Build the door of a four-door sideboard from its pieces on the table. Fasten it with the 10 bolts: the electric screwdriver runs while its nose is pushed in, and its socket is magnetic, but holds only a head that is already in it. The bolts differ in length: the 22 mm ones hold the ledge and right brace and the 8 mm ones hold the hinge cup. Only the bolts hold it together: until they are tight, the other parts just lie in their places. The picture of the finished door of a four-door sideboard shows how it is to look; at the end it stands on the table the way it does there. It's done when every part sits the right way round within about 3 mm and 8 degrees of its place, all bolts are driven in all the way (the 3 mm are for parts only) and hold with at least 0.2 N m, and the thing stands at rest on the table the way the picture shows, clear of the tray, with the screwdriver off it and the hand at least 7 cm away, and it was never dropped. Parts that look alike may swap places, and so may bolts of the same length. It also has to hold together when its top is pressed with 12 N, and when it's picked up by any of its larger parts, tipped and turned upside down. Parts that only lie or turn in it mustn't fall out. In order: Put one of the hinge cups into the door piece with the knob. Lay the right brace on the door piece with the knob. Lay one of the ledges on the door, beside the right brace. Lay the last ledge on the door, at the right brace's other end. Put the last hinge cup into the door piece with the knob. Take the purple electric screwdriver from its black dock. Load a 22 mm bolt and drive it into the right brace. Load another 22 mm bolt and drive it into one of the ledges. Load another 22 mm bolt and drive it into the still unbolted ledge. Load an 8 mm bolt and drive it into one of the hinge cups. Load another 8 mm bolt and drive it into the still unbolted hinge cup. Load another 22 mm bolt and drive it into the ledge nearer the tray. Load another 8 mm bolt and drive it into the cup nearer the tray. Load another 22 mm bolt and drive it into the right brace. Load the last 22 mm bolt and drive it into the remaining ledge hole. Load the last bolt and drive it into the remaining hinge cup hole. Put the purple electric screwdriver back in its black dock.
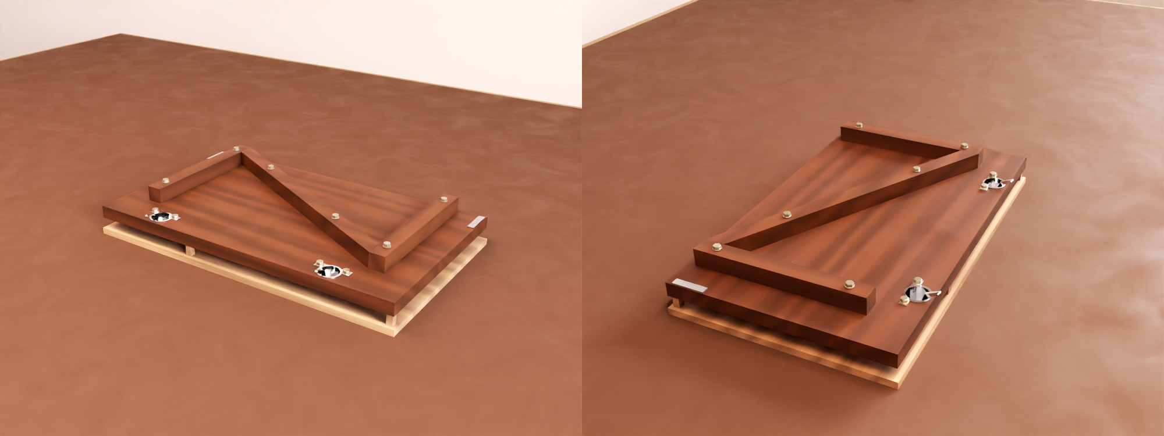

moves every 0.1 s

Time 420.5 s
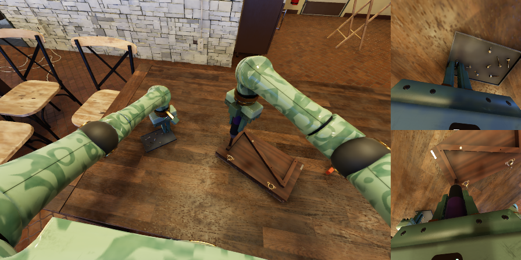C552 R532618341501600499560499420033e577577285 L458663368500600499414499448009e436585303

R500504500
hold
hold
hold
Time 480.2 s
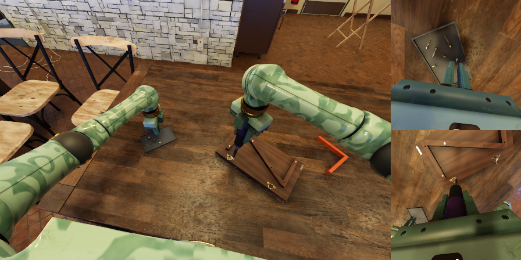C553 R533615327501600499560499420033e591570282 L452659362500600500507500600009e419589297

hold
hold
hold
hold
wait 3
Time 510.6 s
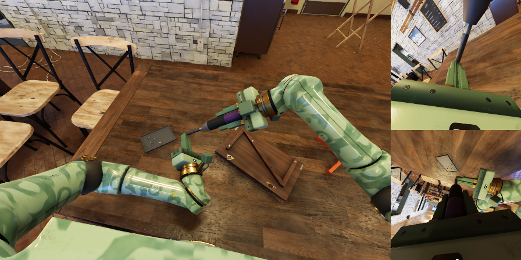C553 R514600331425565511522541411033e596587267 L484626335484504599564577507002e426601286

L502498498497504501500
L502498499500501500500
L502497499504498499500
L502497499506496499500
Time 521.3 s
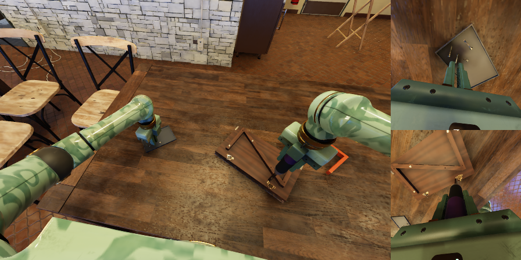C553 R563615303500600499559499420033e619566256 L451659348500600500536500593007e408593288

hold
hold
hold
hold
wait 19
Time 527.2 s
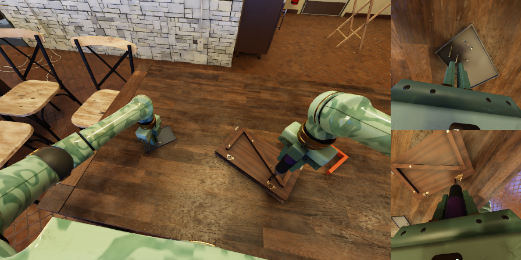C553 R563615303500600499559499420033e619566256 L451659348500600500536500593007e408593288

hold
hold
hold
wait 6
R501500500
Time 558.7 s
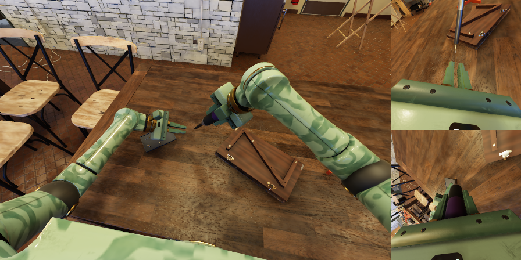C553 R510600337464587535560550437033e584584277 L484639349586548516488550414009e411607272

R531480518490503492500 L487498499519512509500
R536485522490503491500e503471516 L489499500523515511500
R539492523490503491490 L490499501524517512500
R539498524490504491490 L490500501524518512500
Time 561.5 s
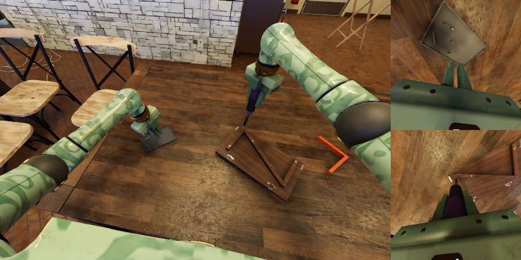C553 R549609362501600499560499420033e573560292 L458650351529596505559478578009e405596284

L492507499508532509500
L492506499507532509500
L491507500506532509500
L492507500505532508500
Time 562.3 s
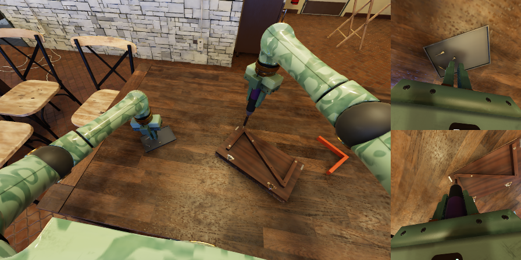C553 R549609362501600499560499420033e573560292 L449657350507600501599493490009e407593289

L493506500501528506500
L495504500501521505500
L498502499500513503500
L499501499500507502500
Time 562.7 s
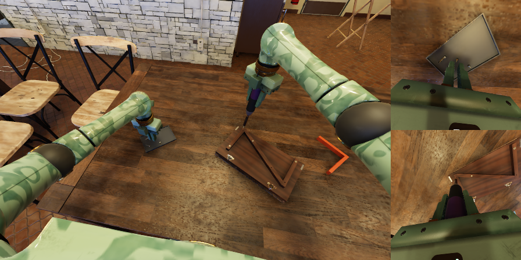C553 R549609362501600499560499420033e573560292 L447659349501600500593499463009e409592290

hold
hold
hold
hold
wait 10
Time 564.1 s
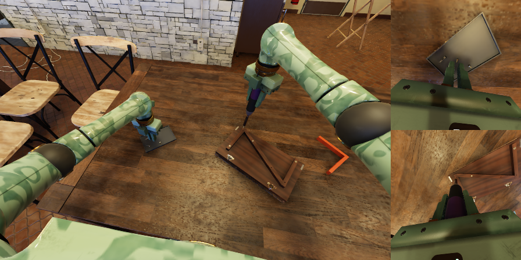C553 R549609362501600499560499420033e573560292 L447659350500600500593500462009e409592290

hold
hold
hold
hold
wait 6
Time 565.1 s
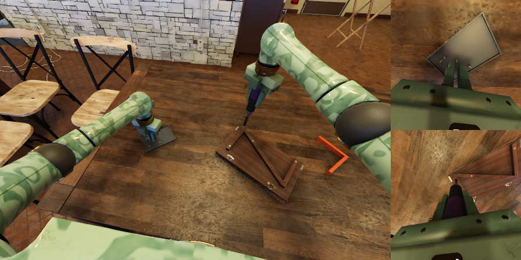C553 R549609362501600499560499420033e573560292 L447659350500600500593500462009e409592290

hold
hold
hold
hold
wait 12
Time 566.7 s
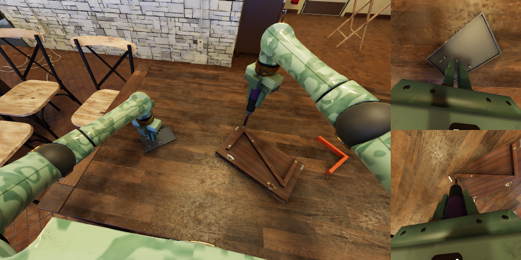C553 R549609362501600499560499420033e573560292 L447659350500600500593500462009e409592290

hold
hold
hold
hold
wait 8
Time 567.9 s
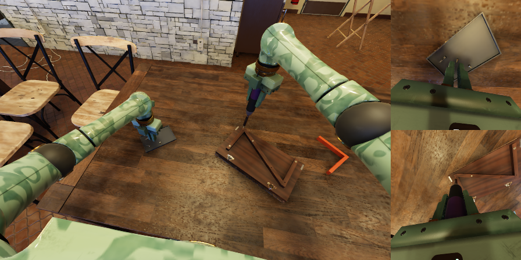C553 R549609362501600499560499420033e573560292 L447659350500600500593500462009e409592290

hold
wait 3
R500499499
R500500499
R501501498
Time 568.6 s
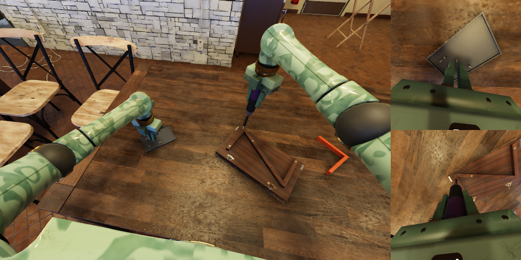C553 R549609362501600499560499420033e573561292 L447659350500600500593500462009e409592290

R502502497
R502503498
R501502499
R500501499
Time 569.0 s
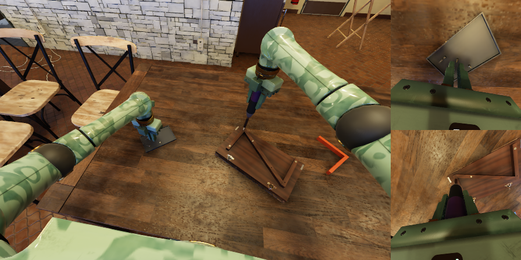C553 R550611362501600499560499420033e574562292 L447659349500600500593500462009e409592290

hold
hold
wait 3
R500499499
R500501500
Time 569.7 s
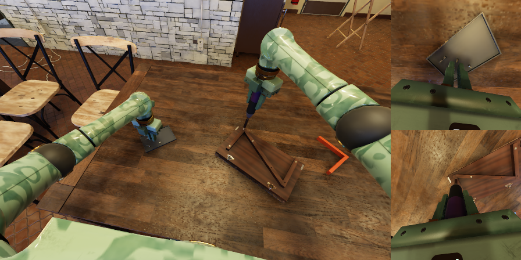C553 R550611361501600499560499420033e574562292 L447659350500600500593500462009e409592290

R500502500
hold
hold
hold
hold
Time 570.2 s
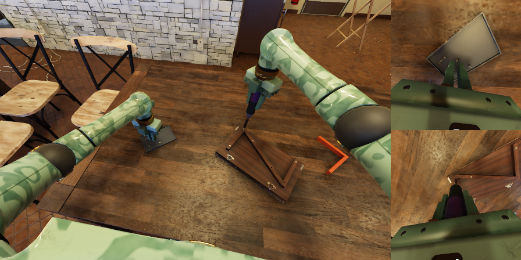C553 R550611362501600499560499420033e574562292 L447659350500600500593500462009e409592290

hold
R500499499
R500498499
R500496499
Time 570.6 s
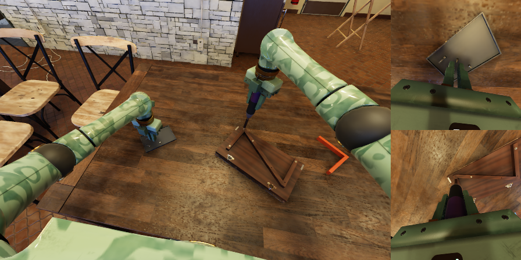C553 R550611361501600499560499420033e574562291 L447659349500600500593500462009e409592290

hold
R500496500
hold
hold
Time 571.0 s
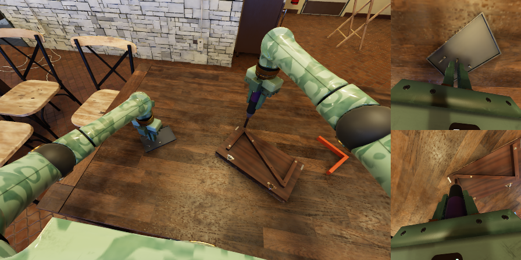C553 R550611362501600499560499420033e574562292 L447659350500600500593500462009e409592290

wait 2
R499499499
R499502499
R499503499
hold
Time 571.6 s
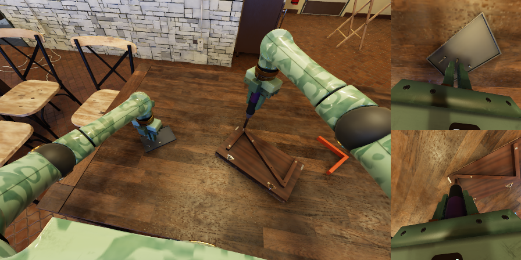C553 R549612361501600499560499420033e574562291 L447659350500600500593500462009e409592290

hold
R500498499
hold
R500499499
R501501499
R501503500
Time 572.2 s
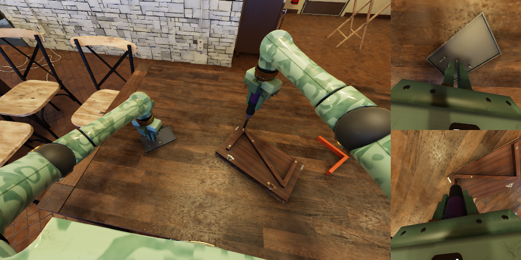C553 R550612361501600499560499420033e574563291 L447659350500600500593500462009e409592290

R500503500
R500502499
R500502499
R500502499
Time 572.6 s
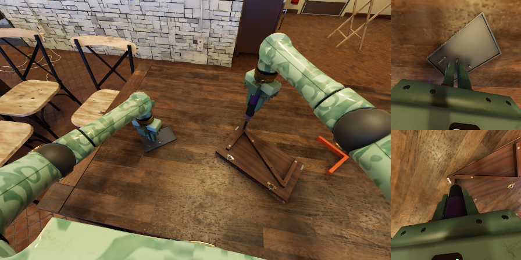C553 R550614361501600499560499420033e574564291 L447659350500600500593500462009e409592290

R500502499
R500502499
hold
hold
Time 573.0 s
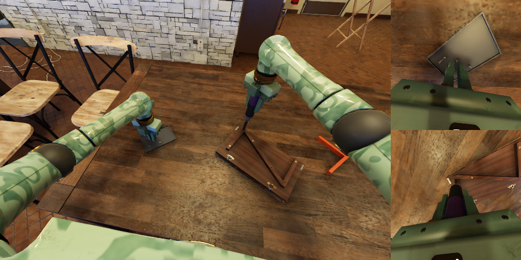C553 R550615361501600499560499420033e573564291 L447659350500600500593500462009e409592290

hold
hold
R500500500e495505500
R500502500
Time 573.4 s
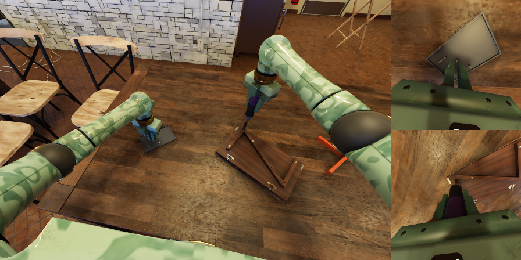C553 R550615362501600499560499420033e573565291 L447659350500600500593500462009e409592290

R500503499 L500500499
R500504499 L500502499
L500504499
R500504500 L501505499
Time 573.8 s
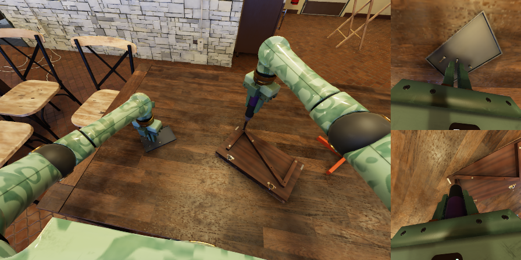C553 R550616362501600499560499420033e572566291 L447660349500600500593500463009e409593290

L501505500
R500504499 L500504500
L500504500
R501505499 L500504500
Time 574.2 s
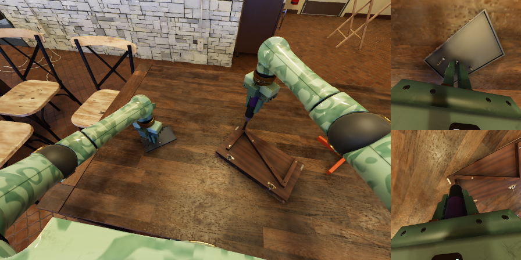C553 R550616362501600499560499420033e572566291 L447662349500600500593500462009e410593290

L500503500
L500502500
R500504500
R500505500 L500501501
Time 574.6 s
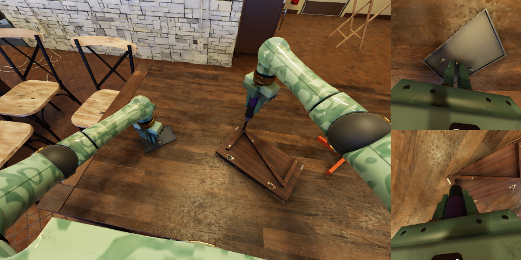C553 R550617362501600499560499420033e572566291 L447663349500600500593500462009e410593290

hold
L500500500
hold
hold
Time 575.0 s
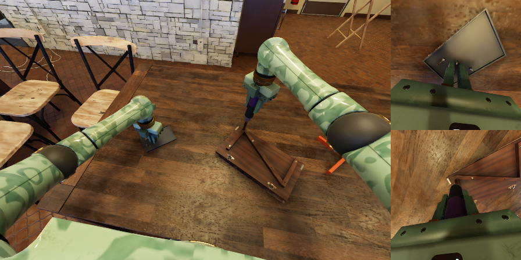C553 R550617362501600499560499420033e572566291 L447663349500600500593500462009e410593290

hold
hold
hold
hold
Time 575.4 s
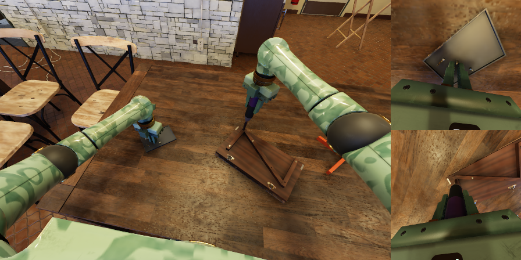C553 R550617362501600499560499420033e572566291 L447663349500600500593500462009e410593290

R500505499
hold
hold
hold
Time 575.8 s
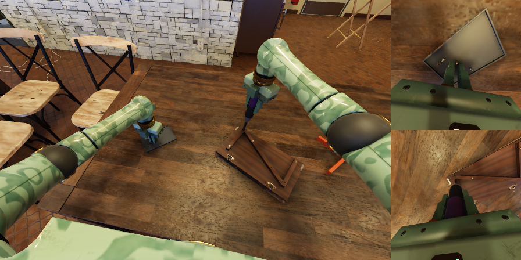C553 R550617362501600499560499420033e572566291 L447663349500600500593500462009e410593290

R501505500
hold
hold
R500505499
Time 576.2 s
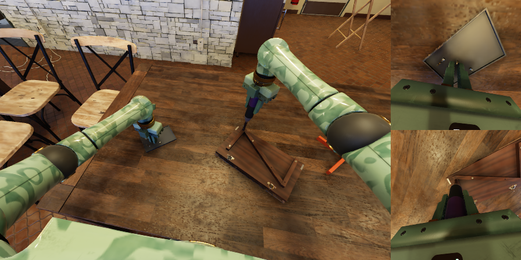C553 R550617362501600499560499420033e572566291 L447663349500600500593500462009e410593290

L500500500500500500491
hold
hold
L500497501
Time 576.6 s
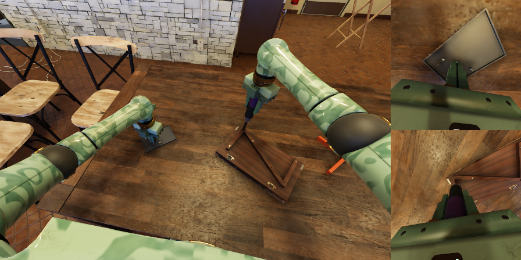C553 R550617362501600499560499420033e572566291 L447663349500600500593500462002e410593290

R500505500 L500493501
L500487501
L499483500
R501505499 L499484500
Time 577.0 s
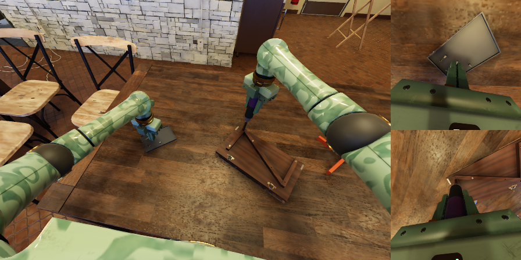C553 R550617362501600499560499420033e572566291 L446657350500600501593500462002e408592290

L500489500
L500494500
R500505500
hold
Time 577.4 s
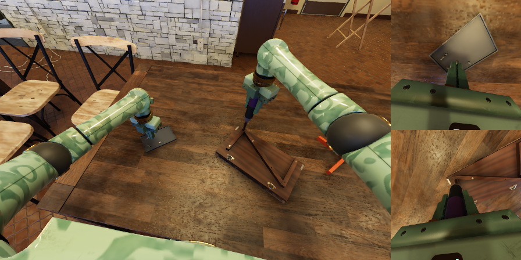C553 R550618362501600499560499420033e572566291 L446655349500600500593500462002e407591291

hold
hold
R501505499
hold
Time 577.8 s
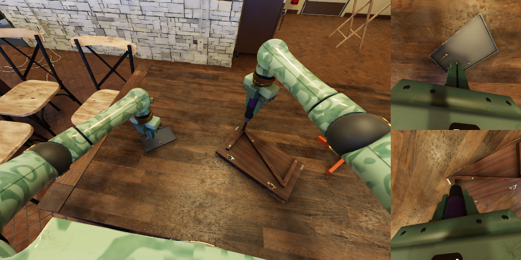C553 R550618362501600499560499420033e572566291 L446655349500600500593500462002e407591291

hold
hold
hold
hold
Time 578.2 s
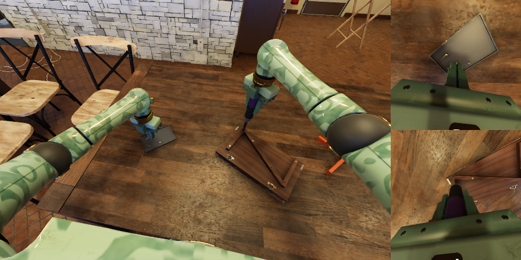C553 R550618362501600499560499420033e572566291 L446655349500600500593500462002e407591291

hold
hold
hold
hold
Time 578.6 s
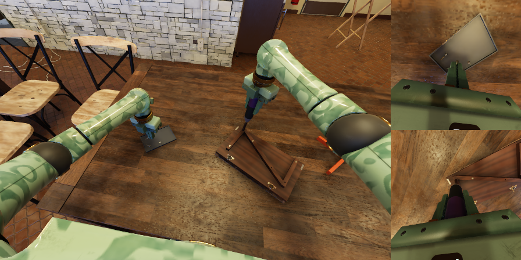C553 R550618362501600499561499421033e572566291 L446655349500600500593500462002e407591291

hold
hold
hold
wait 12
R500500500
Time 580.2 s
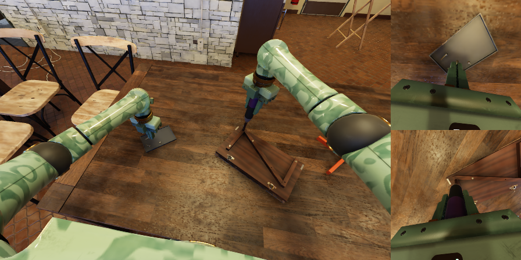C553 R550618362501600499560499420033e572566291 L446655349500600500593500462002e407591291

R502497499500500501500
R506499497502500504500
R511501494504500508500
R515502491506500511500
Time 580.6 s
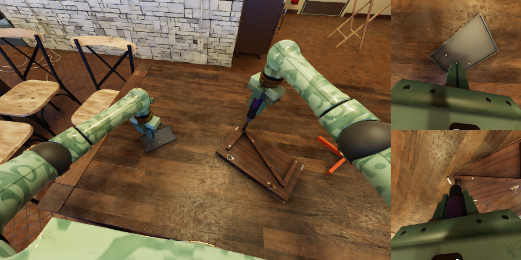C553 R553617360492600504560508420033e578569288 L446655349500600500593500462002e407591290

R517503490506501512500
R517504490506500512500
R517505491505500511500
R515505492505500510500
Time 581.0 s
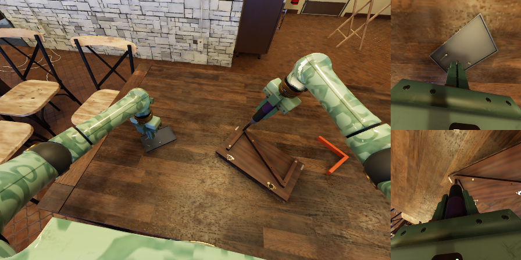C553 R559618357472595514556528422033e592576278 L446655349500600500593500462002e407591290

R512503493504500508500
R508496494502500505500
R506488496500500502500
R502481498500500501500
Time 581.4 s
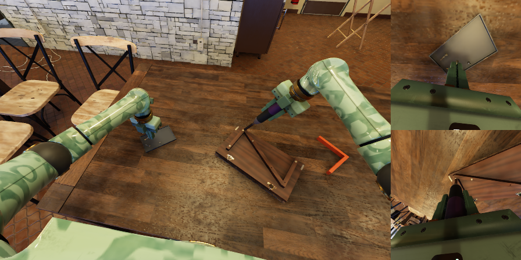C553 R563616354465592517553535423033e597579273 L446655349500600500593500462002e407591290

R500480500
R499485500
R500490500
hold
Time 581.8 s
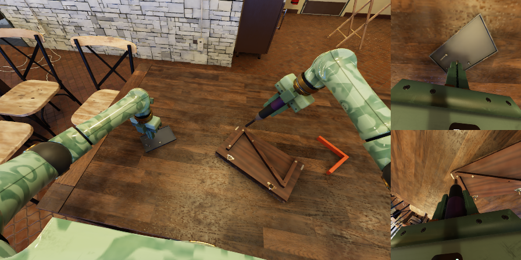C553 R563611355465592517553535423033e598576274 L446655349500600500593500462002e407591290

hold
hold
hold
hold
R499498499
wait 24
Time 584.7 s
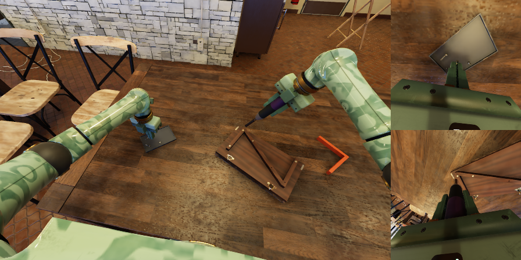C553 R563611355465592517553535423033e598576274 L446655349500600500593500462002e407591290

R500498498501499501500 L501499499
R499497493502497504500 L507497498503502500500
R498497486503494507500 L514494495507505500500
R496495476505490513500 L525492491512508500500
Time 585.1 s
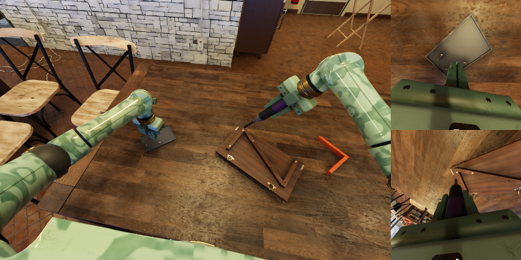C553 R562610351456588518555542428033e600578271 L451653348500600507591503458002e406592289

R493494467508486519500 L535490489517511501500
R493493460511484523500 L542487488520513502500
R492492457512484524500 L546484487521514502500
R492492459512485523500 L547484486522514504500
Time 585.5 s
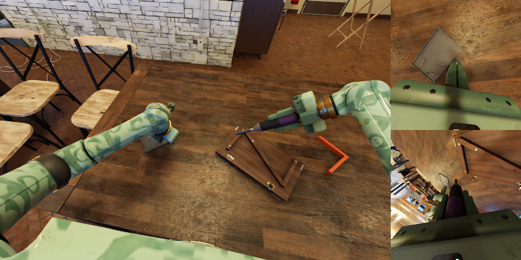C553 R558607334427566517550570449033e607587254 L469648344501593536580521444002e407596285

R493493463512487520500 L547484486523514505500e519515492
R495494473509491515500 L547483486523513506500
R497495483506494510500 L546482485522512507500
R498497492 L546482485522512508500
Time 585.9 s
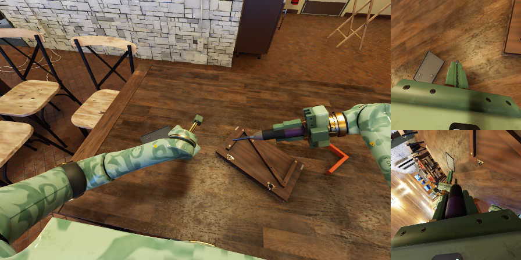C553 R557605324413548514541584464033e608592243 L489641339503576565566547441002e417602283

L546483485523511509500
R500499499500500501500 L547482485523510510500
L547482485523509511500
L545483485521508510500
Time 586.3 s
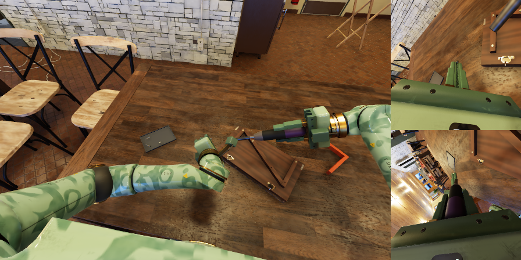C553 R557605323413547514540584464033e608593243 L509633333504551586548575454002e433605282

L540485486518506509500
L528489489513504507500
L516492493509503504500
L507496497504502502500
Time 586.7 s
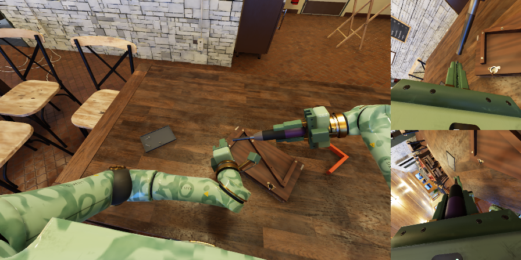C553 R557605323413547514540584464033e608593243 L519629330505535594539586466002e445605281

hold
hold
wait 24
L500499499
L501497498501499500500
